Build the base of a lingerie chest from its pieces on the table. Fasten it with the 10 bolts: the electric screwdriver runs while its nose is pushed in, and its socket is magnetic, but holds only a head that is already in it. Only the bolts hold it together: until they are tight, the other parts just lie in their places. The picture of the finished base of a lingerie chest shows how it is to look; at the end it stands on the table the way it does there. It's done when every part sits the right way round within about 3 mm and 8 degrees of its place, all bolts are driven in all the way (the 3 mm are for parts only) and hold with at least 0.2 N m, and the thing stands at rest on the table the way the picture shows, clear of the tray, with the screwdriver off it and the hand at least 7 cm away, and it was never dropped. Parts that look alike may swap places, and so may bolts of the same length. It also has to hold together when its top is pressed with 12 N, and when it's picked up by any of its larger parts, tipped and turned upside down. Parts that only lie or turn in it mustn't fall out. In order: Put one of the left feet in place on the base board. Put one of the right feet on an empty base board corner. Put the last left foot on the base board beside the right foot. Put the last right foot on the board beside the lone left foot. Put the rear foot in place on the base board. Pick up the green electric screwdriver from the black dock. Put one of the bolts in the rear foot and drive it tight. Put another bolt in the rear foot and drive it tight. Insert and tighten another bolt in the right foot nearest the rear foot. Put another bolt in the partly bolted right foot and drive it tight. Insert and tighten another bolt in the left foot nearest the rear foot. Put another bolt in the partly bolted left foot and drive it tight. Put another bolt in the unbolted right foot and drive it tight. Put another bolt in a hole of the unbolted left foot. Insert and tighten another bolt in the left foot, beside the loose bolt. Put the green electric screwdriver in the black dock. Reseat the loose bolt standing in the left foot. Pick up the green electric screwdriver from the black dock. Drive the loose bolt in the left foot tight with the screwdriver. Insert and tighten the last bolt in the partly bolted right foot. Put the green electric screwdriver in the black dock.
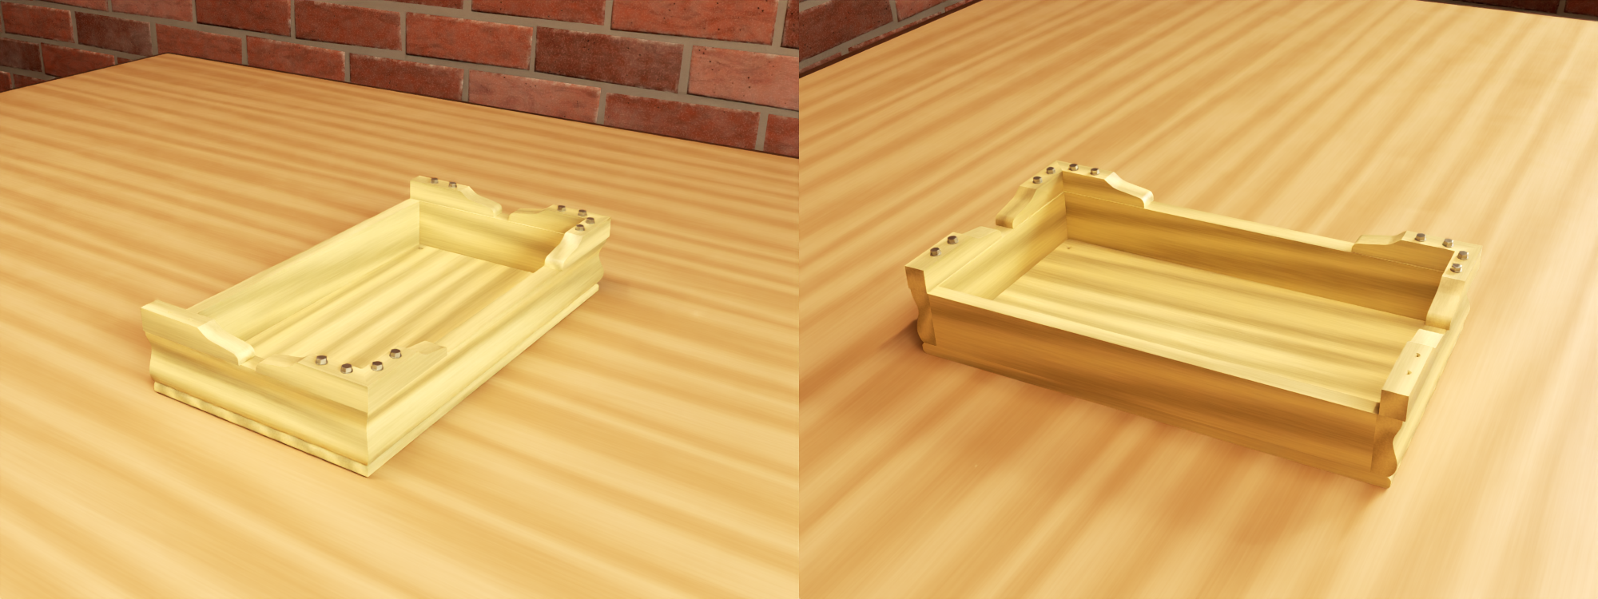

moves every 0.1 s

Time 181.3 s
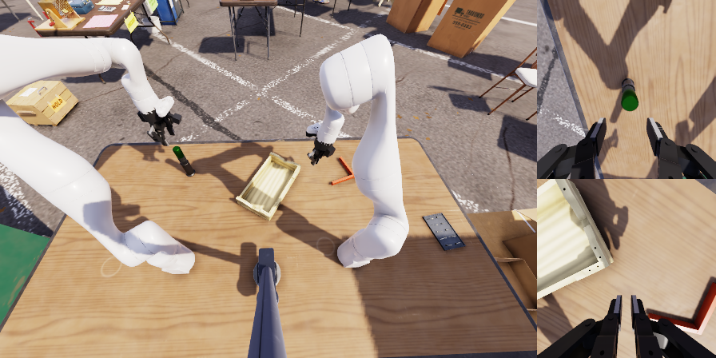C557 R555675381491600499585508552012e537545327 L397644389500600500486500401055e387537316

R545501478497518503500 L501503500
R544501479497519503500
R544501479497519503500 L500500500
R543501479496518503500
R545501480496518502500
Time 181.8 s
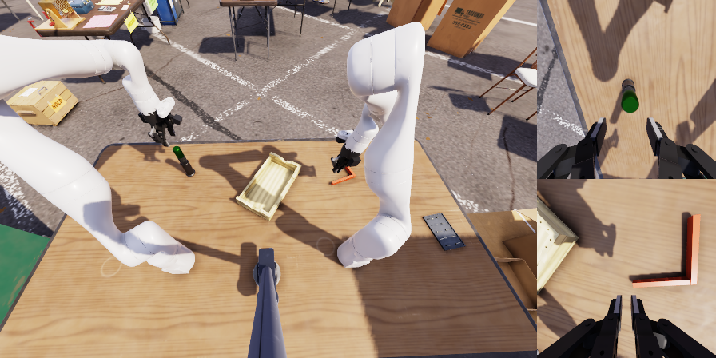C557 R576675371486599498596514524012e550542332 L397645389500600500486500401055e387537317

R544501480496518502500 L500500500500501500500
R545501479496518502500
R545500479496518502500
R545501479495518503500
R544501479495518503500
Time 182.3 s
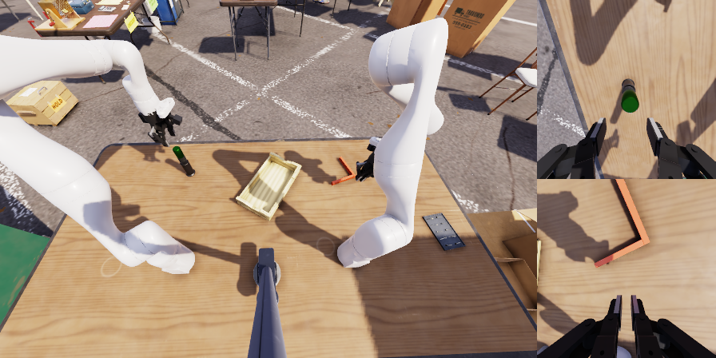C557 R602676359479598497597520487012e564544342 L397645389500600500485500401055e386537316

R545501480495518502500
R544501480495518502500
R544501480495518503500
R544501479495518503500e540519523
R544502479494517502500
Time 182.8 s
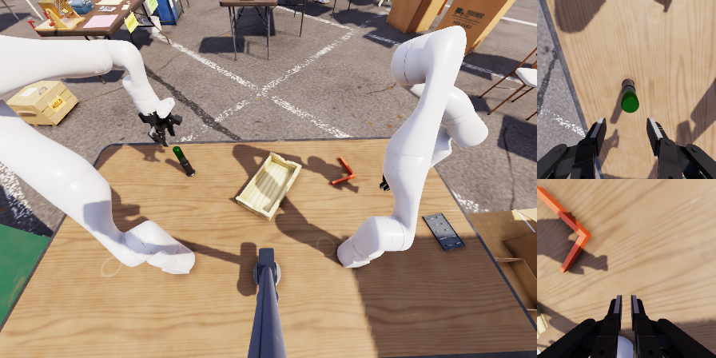C557 R625676348474596496586522454012e584552354 L397645389500600500485500401055e386537316

R544502480494517502500
R545501480494518502500
R545501480494518502500
R545502480494517503500
R545502480494517503500
